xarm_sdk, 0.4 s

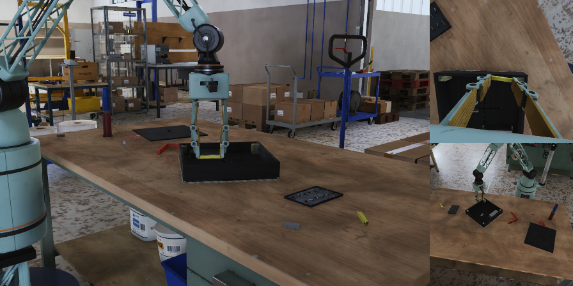R 499 -558 105, 0 -2 -100, -78 63 -1, 62. Base. Camera -318 -1577 419, 62 75 -22, 77 -63 0
arm.set_servo_cartesian([499.4, -557.9, 105.4, -179.4, -1.1, -128.9])
arm.set_gripper_position(300)
base.move(0.0, 0.0, 0.0)

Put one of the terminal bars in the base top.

arm.set_servo_cartesian([507.9, -525.4, 93.6, -179.9, 0.0, -122.5])
arm.set_gripper_position(254)
